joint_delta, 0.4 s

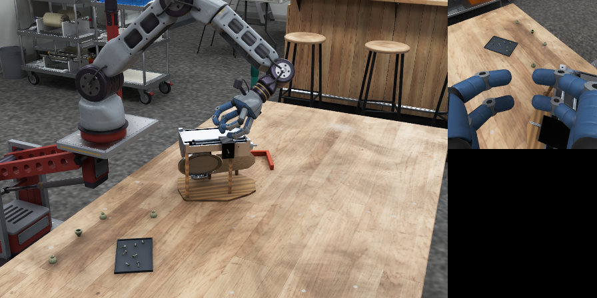R joints -4 41 88 -41 92 -128, 805 -128 249, -45 -69 -57, -83 55 0, 22, tips 18 -19 131, 18 19 131, -18 19 131, -18 -19 131. Torso joints 380. Base. Camera 1390 -1455 825, -36 84 -40, 91 41 2

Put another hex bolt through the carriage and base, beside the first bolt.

R626498433649528564500t500500500i500500500m500499500r500500500
